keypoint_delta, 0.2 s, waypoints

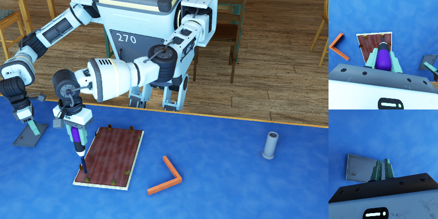R -528 823 991, 24 96 -10, 36 -19 -91, 10. L -279 670 765, 0 100 2, -91 0 41, 32. Base. Camera 878, 0 59 81, 100 0 0

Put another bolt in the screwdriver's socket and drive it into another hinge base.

R468502496464505512475510517 L499501498529500486471499512 B500500500
